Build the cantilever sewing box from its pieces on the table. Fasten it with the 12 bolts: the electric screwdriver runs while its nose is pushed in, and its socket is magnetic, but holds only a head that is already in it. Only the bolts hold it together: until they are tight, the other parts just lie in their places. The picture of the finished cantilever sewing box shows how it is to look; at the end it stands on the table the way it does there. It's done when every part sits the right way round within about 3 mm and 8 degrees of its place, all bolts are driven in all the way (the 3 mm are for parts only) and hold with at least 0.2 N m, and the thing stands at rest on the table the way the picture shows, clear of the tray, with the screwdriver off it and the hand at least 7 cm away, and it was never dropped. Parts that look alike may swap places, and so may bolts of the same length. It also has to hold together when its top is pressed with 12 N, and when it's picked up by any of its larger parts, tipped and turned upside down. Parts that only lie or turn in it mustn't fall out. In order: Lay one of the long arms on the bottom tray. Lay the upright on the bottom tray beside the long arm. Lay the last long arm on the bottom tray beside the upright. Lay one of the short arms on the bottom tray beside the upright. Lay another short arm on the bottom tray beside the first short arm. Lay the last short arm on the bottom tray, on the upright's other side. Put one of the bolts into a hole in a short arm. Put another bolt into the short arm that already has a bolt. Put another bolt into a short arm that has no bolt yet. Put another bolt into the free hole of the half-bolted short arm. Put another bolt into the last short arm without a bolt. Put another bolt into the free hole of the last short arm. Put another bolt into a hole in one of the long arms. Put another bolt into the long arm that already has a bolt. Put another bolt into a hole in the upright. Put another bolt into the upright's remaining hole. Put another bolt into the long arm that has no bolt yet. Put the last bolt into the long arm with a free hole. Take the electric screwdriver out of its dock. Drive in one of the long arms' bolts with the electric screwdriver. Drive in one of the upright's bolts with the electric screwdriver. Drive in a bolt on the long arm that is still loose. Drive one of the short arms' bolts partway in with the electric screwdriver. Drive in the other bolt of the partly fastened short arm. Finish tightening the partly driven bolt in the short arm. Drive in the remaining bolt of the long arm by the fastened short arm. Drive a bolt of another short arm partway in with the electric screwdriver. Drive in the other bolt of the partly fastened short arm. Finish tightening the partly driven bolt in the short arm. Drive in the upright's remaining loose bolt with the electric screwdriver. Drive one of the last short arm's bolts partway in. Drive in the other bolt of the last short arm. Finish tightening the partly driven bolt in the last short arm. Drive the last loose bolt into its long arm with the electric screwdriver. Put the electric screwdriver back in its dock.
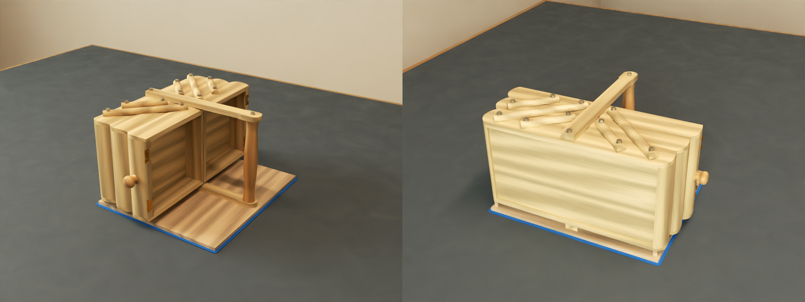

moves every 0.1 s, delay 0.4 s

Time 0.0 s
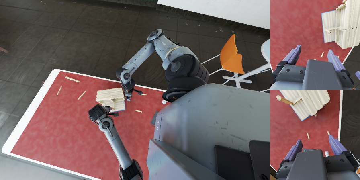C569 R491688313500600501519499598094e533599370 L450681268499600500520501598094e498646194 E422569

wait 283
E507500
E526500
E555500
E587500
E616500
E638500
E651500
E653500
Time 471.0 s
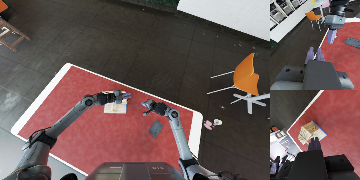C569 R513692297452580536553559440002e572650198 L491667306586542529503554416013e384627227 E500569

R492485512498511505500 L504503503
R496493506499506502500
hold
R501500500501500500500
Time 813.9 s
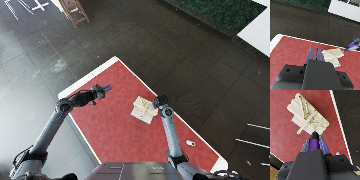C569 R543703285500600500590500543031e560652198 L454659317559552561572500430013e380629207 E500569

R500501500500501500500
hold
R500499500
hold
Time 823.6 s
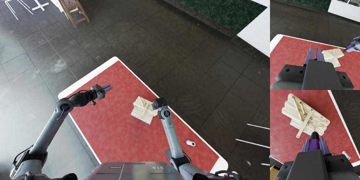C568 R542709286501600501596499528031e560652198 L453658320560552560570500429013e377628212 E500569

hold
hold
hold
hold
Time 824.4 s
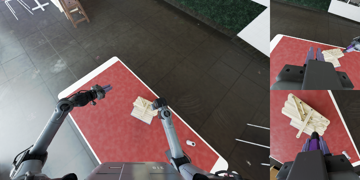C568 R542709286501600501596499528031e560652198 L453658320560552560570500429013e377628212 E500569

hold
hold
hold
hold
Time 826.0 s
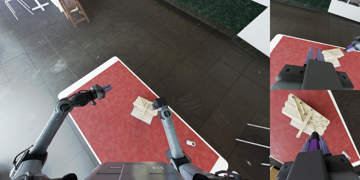C569 R544709284501600501595499530031e562652196 L454659317559552561572500430013e380629207 E500569

R512496504
hold
hold
hold
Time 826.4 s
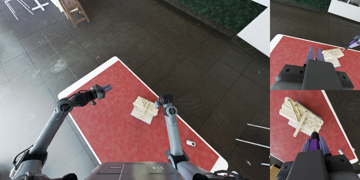C569 R553703288501600500595499530031e560653199 L454659317559552561572500430013e380629207 E500569

R500499501
hold
hold
hold
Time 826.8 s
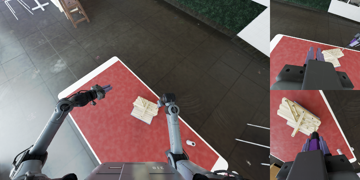C569 R556702289501600499595500530031e560653201 L454659317559552561572500430013e380629207 E500569

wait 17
R500500500501502500500
R500502501501505500500
R501504500500509500500
R502505499500512500500
R502506498501511499500
R502506499501509499500
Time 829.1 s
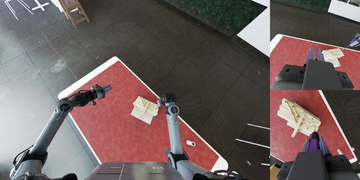C569 R556702289501600500596499528031e560653201 L454659317559552561572500430013e380629207 E500569

R501505500500505500500
R500504500500502500500
hold
hold
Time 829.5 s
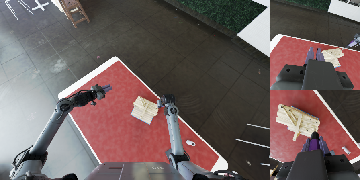C569 R556705289502600500599498513031e561653200 L454659317559552561572500430013e380629207 E500569

hold
hold
hold
hold
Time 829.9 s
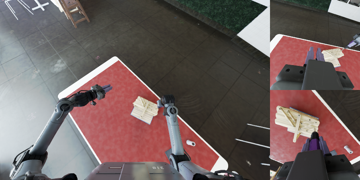C569 R556707289502600500600498509031e562653199 L454659317559552561572500430013e380629207 E500569

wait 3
R500500500
R499501500
hold
R500500500
hold
R500501500
hold
R500500500
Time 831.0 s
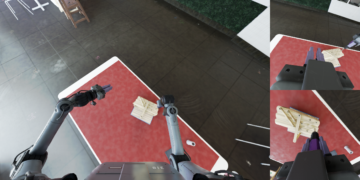C569 R556707289502600500600498509031e562653199 L454659317559552561572500430013e380629207 E500569

R500500500
R500501500
hold
R500500500
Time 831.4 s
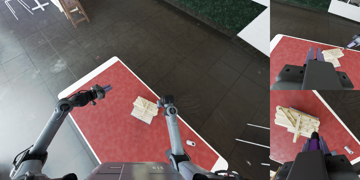C569 R556708289502600500600498509031e562653199 L454659317559552561572500430013e380629207 E500569

R500500500
R500501500
hold
R500501500
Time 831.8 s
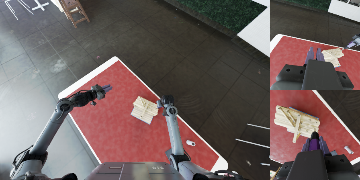C569 R556709289502600500600498509031e562653199 L454659317559552561572500430013e380629207 E500569

hold
hold
hold
hold
hold
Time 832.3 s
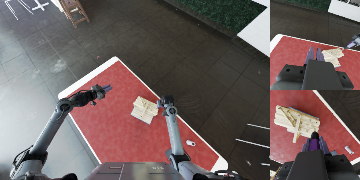C568 R555708290502600500600498507031e559652201 L453658320560552560570500429013e377628212 E500569

hold
hold
hold
R500501500
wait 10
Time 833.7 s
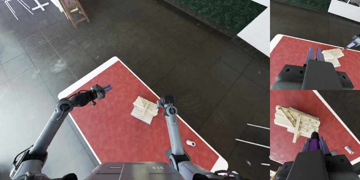C569 R556709289502600500600498509031e562653199 L454659317559552561572500430013e380629207 E500569

hold
R500502500
R500503499
R500503499
R500503499
R500503499
R500504499
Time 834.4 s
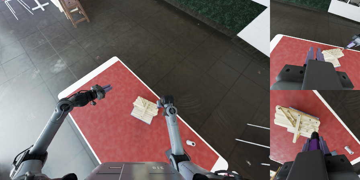C569 R556709289502600500600498509031e562653199 L454659317559552561572500430013e380629207 E500569

hold
hold
R500503498
R500504498
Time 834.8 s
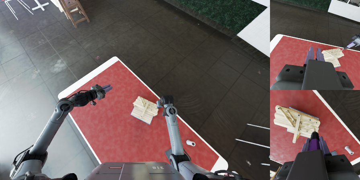C568 R555709290502600500600498507031e560652201 L453658320560552560570500429013e377628212 E500569

hold
hold
R500504498
hold
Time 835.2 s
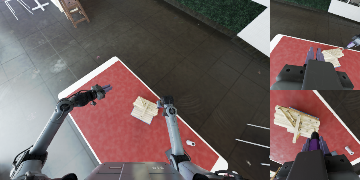C568 R555709290502600500600498507031e560652201 L453658320560552560570500429013e377628212 E500569

hold
hold
R500504499
hold
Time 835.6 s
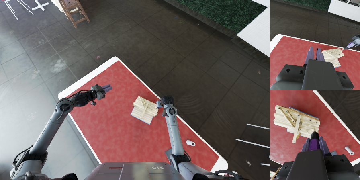C568 R555709290502600501600498507031e560652200 L453658320560552560570500429013e377628212 E500569

R500504498
hold
hold
hold
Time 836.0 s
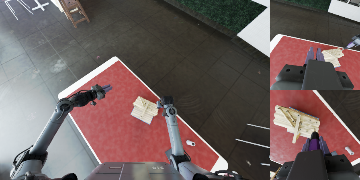C568 R555710290502600501600498507031e560652200 L453658320560552560570500429013e377628212 E500569

hold
R500504498
hold
hold
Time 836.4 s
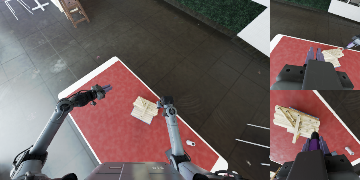C568 R555710290502600501600498507031e560652200 L453658320560552560570500429013e377628212 E500569

R500504498
hold
R500505498
hold
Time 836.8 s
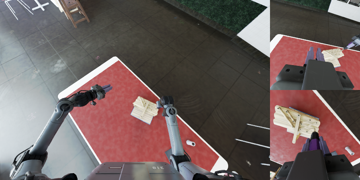C568 R555710290502600501600498507031e560652200 L453658320560552560570500429013e377628212 E500569

R500504498
hold
hold
R500504498
